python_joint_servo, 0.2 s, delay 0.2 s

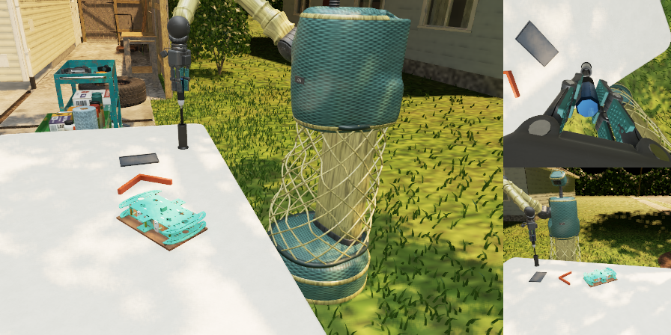R joints 145 37 29 119 121 57 118, 638 -231 269, 1 -2 -100, -92 -38 0, 26. Torso joints 632. Base. Camera 1210 1270 599, -48 -78 -40, -86 52 3
arm.servo_j([2.523, 0.638, 0.509, 2.076, 2.106, 0.994, 2.053])
arm.gripper.move(0.026)
torso.move(0.632)
base.move(0.000, 0.000, 0.000)

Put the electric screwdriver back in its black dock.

arm.servo_j([2.445, 0.613, 0.471, 2.093, 2.029, 0.893, 2.102])
arm.gripper.move(0.000)
